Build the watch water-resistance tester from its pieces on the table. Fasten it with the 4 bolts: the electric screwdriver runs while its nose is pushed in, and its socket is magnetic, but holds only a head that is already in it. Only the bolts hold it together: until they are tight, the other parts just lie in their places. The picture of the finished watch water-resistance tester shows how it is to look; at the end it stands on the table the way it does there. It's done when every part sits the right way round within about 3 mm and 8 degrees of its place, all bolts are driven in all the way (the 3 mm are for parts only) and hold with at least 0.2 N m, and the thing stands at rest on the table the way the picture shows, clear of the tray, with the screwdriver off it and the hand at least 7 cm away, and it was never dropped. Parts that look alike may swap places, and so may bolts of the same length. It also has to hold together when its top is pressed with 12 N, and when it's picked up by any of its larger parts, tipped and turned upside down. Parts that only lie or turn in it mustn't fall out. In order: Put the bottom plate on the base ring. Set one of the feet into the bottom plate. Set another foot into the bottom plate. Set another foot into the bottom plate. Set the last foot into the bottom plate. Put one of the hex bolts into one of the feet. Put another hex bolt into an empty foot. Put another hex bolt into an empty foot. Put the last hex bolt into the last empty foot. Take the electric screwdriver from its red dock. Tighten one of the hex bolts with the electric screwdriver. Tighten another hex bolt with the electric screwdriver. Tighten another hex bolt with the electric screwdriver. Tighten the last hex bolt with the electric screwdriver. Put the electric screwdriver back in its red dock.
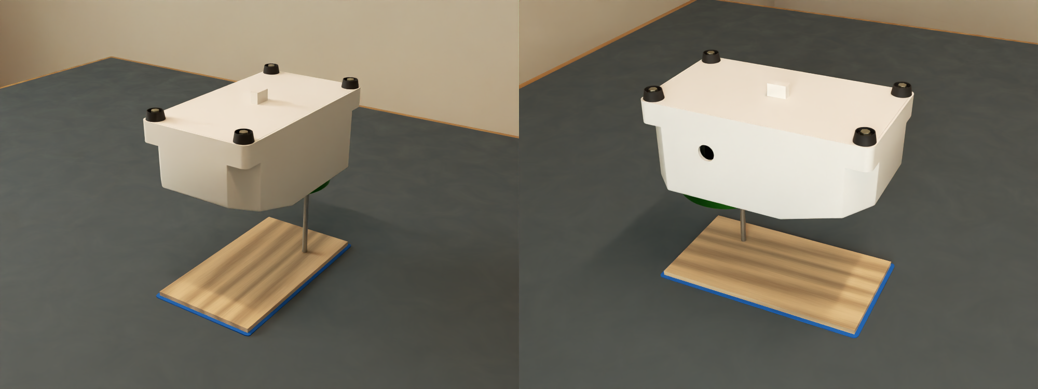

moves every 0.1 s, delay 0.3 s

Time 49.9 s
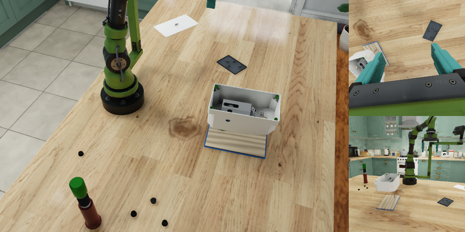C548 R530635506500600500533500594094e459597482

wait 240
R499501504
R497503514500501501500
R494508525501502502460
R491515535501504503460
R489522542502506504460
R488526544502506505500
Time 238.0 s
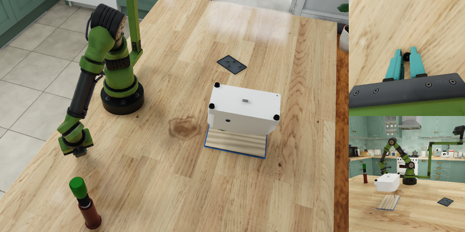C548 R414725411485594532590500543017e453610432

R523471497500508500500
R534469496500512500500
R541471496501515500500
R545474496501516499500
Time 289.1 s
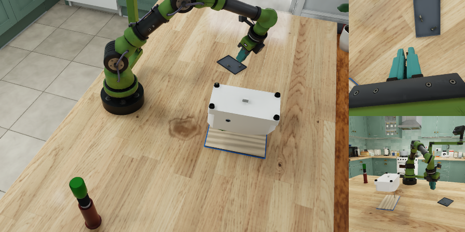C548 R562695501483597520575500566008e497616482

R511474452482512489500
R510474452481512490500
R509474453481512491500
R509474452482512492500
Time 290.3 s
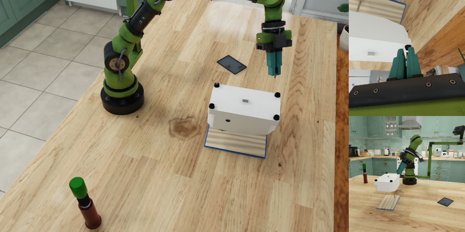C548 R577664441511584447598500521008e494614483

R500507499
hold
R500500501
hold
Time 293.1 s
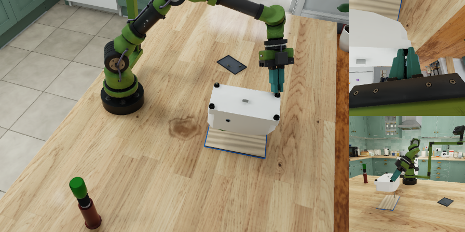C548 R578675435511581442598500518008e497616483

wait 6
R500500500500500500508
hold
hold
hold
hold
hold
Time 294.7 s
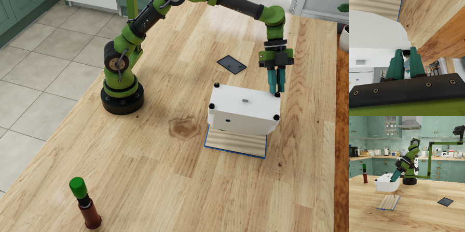C548 R578676435511581442598500518016e497616483

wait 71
R500496500
R500491500
R500487499
R500487500500500500512
R499488511503502500500
R499491526506504501500
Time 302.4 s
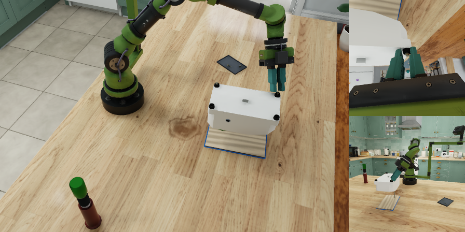C548 R578673435511581442598500519016e496615483

R498503538510506502500
R497517545513508502500
R497525549515510501500
R497528549515510500500
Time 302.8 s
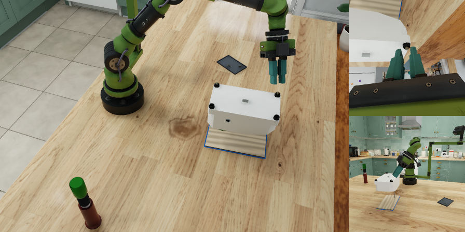C548 R578669442508584447599500515023e497616485

R497529549516510500500
R497529549517510500500
R497529547517511499500
R497529546517511498500
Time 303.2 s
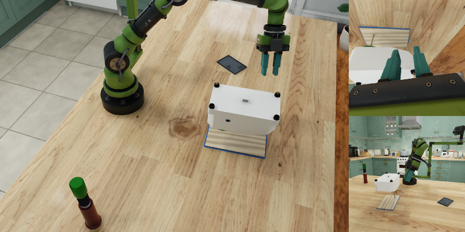C548 R576679463501594466600500500028e499618488

R498528546518511497500
R499527547518511496500
R499526547517511496500
R499526547516510495500
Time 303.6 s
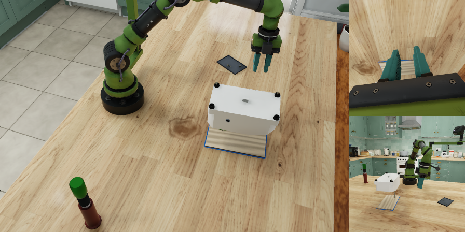C548 R574692484498600491599500484028e499619488

R498526547515510494500
R497526548514510494500
R496524546513509494500
R496521544512508495500
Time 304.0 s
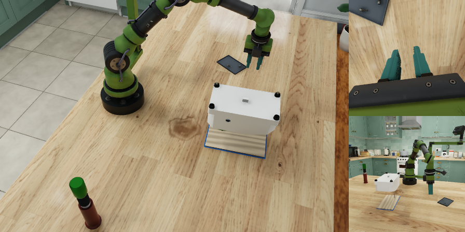C548 R573704504505599515595500469028e498619490

R498518538510506495500
R499515533508505496500
R500511524505503497500
R500508517
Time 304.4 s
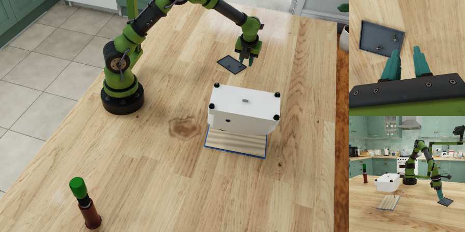C548 R571714524515594532590500456028e498619492

R500505509
R500502503501500500500
R500500500
hold
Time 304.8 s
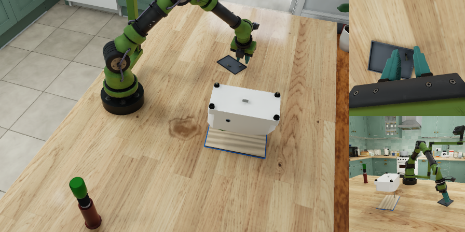C548 R571718533520591537588500453028e499621495

hold
hold
hold
hold
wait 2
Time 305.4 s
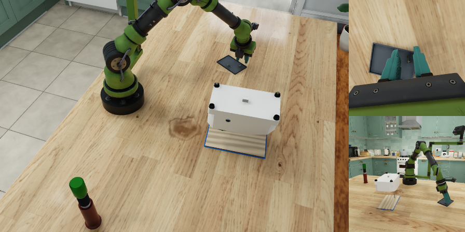C548 R571718533520591538588500453028e499621494

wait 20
R500500500500500500481
R500501500
R499503501
R499505501500499500500
R499506501
R500505500500499500500
R500505500500499500500
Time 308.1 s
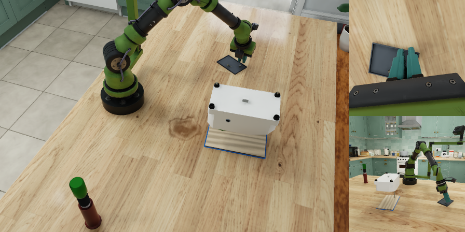C548 R571720534519591538589500454009e500622494

R500505500500499500500
R501506500
R501505500
R500505500
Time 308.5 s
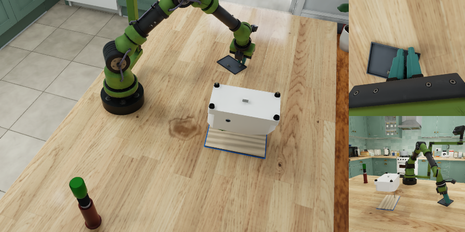C548 R571722534519591538589500455009e501623494

R500504500
R500504501
R500503501
hold
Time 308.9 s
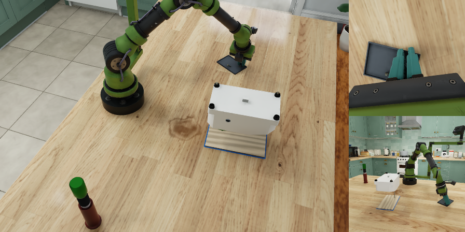C548 R571724534519591538589501455009e502624494

R499501500500500500491
hold
hold
hold
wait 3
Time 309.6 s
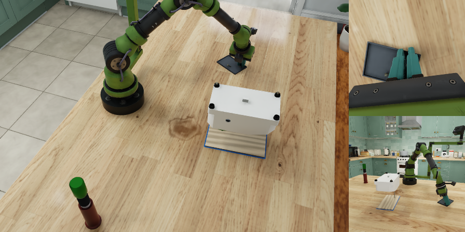C548 R571725534519590538589500455009e502624494

hold
hold
hold
hold
hold
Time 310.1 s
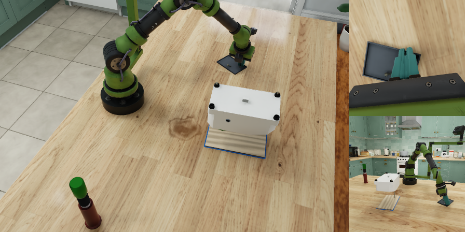C548 R571725534519591538589500455003e502624494

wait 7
R499498501500498500500
R498492501500495500500
R498490501500492500500
R496494502500489500500
R496498502500488500500
R496501501500489500500
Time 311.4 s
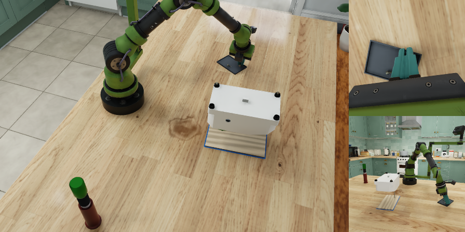C548 R570722534516591539592500461003e502623493

R497504501500492500500
R498508500500496500500
R499508500500499500515
R500504500500500500506
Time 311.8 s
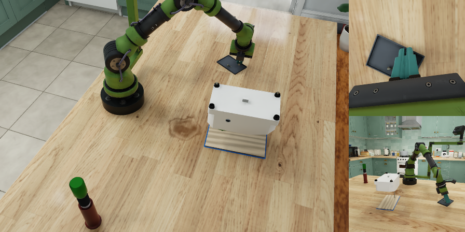C548 R568722535510591541597500476003e503624492

hold
R500500500
hold
hold
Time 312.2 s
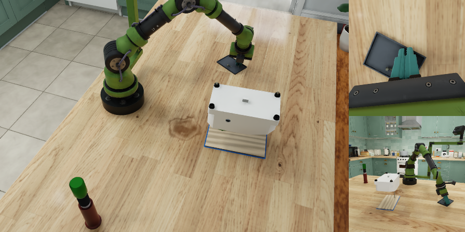C548 R568725535509591541597500477017e504626492

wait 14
R500499500
R500496500
R500492500
R500491500
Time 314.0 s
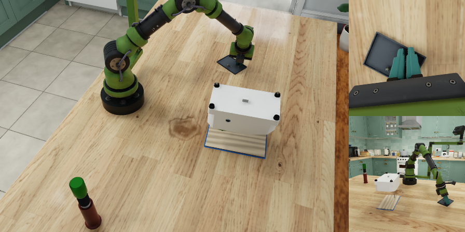C548 R568725535509591541597500477007e504625492

R500492500502500499500
R499493499509500498500
R499494497515500497526
R500495495519500495500
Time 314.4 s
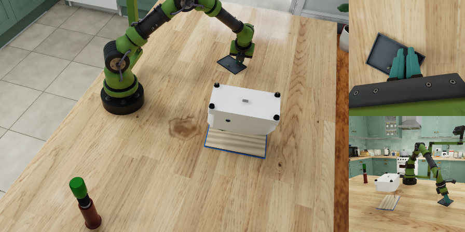C548 R568721535510590542597500477007e503624491

R500496495521500494500
R500496496519500495500
R500496497516500496500
R500497497512499497500
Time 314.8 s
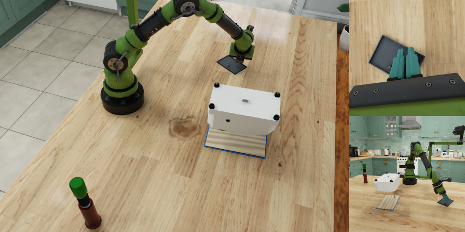C548 R568719533514578561597500477007e505625474

R500498497508499498500
R499499499505500499500
hold
R500500500
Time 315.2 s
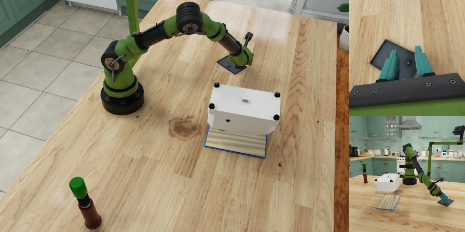C548 R568717532518562576597500478033e507629462

hold
hold
hold
hold
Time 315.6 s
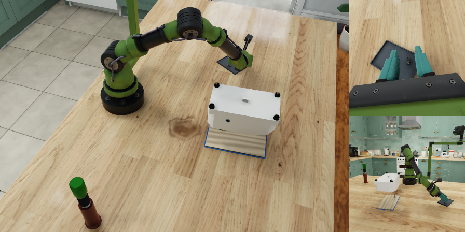C548 R568717532518560578597500477033e507630461

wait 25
R500501500500500500479
R500503500
R499505500
R500505500
R500505500500501500500
R500506500
R499506500
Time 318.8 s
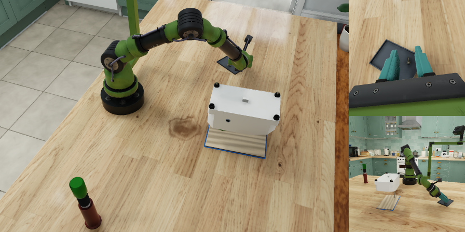C548 R568719532518560578597500477022e508631460

R500505500
R500505500
R500505500
R499504500
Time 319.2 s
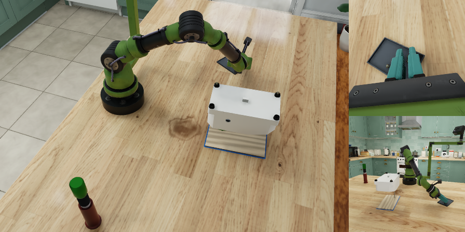C548 R568721532519560578597500476012e509633460

R499504500
R500503500
hold
R500501499499500500495
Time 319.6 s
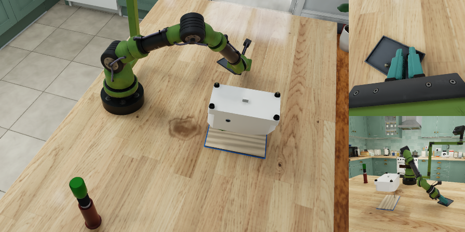C548 R567723532519560578597500476012e509634459

hold
hold
hold
hold
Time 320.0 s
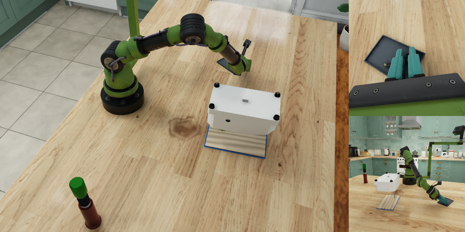C548 R567723532519560578597500476012e509634460

R500501500500500500497
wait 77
R500497500
R500492500
R500486500
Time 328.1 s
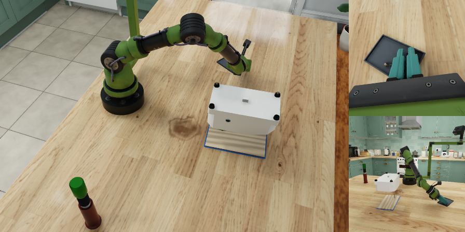C548 R567723532519560578597500476008e509634460

R499482498499501501500
R497474490495506502500
R494466481492511503500
R488464470489514504500
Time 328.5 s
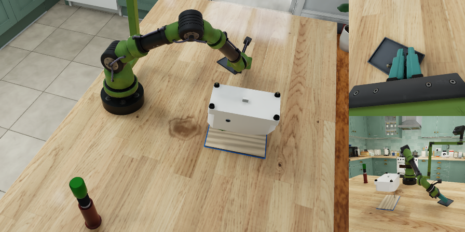C548 R567718531519561577597500476008e507630461

R483467463487516506500
R482471459486518507500
R483473458486520508500
R482474455486521510500
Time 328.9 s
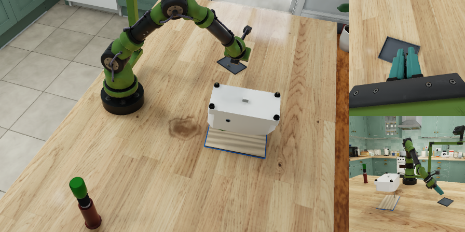C548 R563704519529573562590500457008e490611468

R481474453487521512500
R481475451487522514500
R482476450487522515500
R483476450488523517500
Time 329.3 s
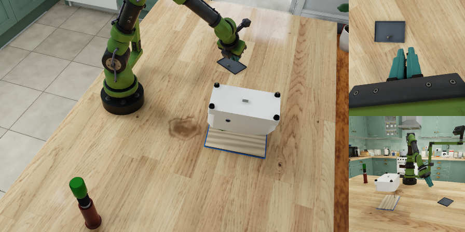C548 R555692500533587536573500432008e471600476

R482476451489523518500
R482477450491523518500
R482477450493523518500
R483479450494522519500
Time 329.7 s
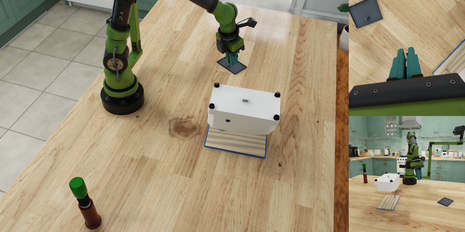C548 R548681479519598511546501411008e464598477

R484480451496521519500
R483481451497520518500
R482481452498520517500
R481482453500519516500
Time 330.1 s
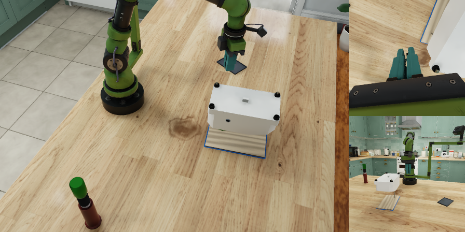C548 R541672458495600500515501401008e469599475

R481483454501518515500
R482486454502516514500
R483491456503515513500
R486503463503512511500
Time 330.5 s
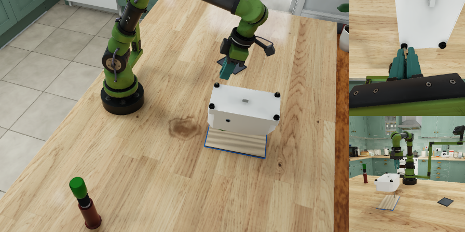C548 R533663437472596504486500401008e480604469

R490514473502508508500
R494517485501504504500
R498515494
R500509499
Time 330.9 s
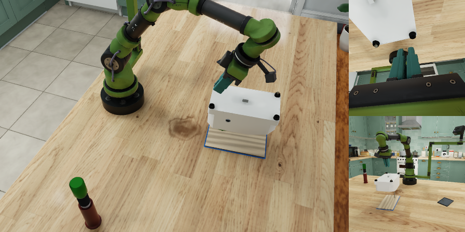C548 R527664421458590514468500405008e489612460

hold
hold
hold
hold
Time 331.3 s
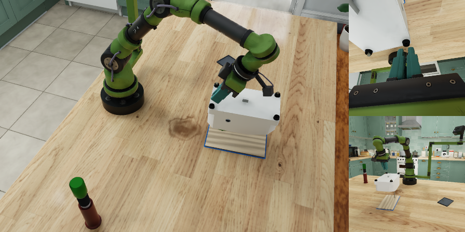C548 R527668420458589515467500406008e490613459

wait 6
R500502500
R500507500
R500511500
R500511500500501500500
R500509500
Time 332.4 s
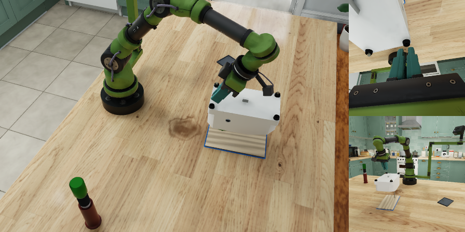C548 R527668420458590514467500405008e490613459

R500506500
R501504500
R501503500
R500503500
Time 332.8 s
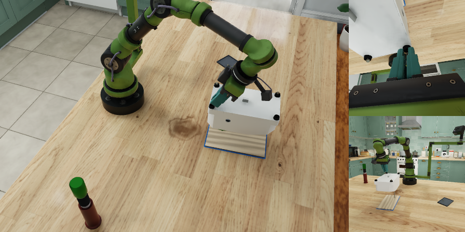C548 R527673420458589515467500406008e490613459

R500503500
R500503500
R500503500
R500502500
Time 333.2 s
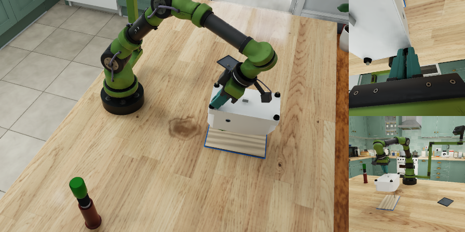C548 R527674420458590515467500406008e491613459

hold
hold
hold
hold
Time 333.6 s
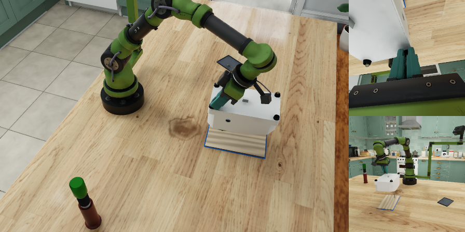C548 R527675420458590515467500406008e491613459

hold
hold
hold
hold
hold
hold
R500501499
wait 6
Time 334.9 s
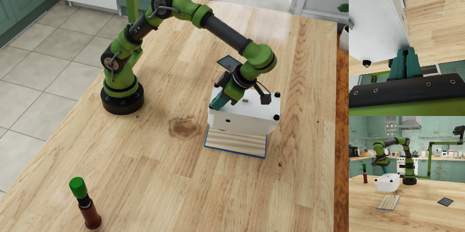C548 R527675420458590515467500406008e491613459

hold
hold
hold
R500500500500500500508
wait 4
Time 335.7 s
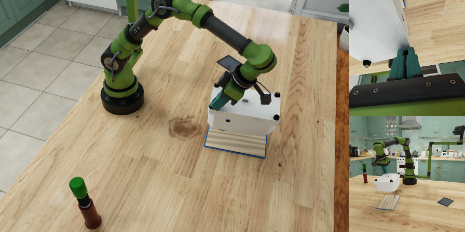C548 R527675420458590515467500406008e491613459

hold
hold
hold
hold
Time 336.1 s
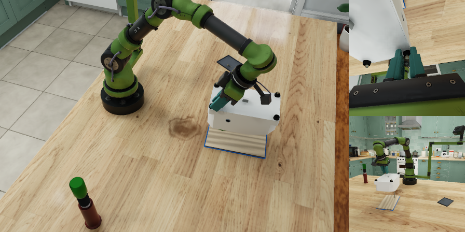C548 R527675420458590515467500406016e491613459

hold
hold
hold
hold
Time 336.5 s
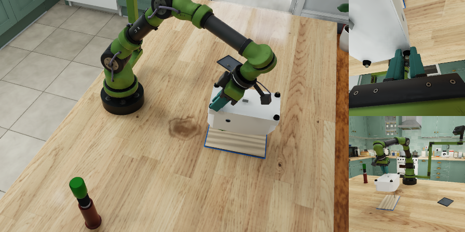C548 R527675420458590515467500406016e491613459

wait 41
R500499500
R500495500
R500490500
R501487500
R501485501500498500512
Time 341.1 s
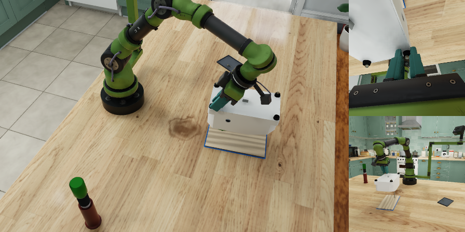C548 R527675420458589515467500406016e491613459

R501483507500489499500
R502482514499479497500
R502488520499473496500
R503495524500470496500
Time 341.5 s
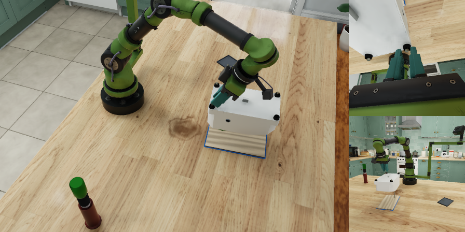C548 R527669420458590513469500405016e489612461

R504500525501469496500
R503502525501470496500
R503505524501470495500
R504506522502469495500
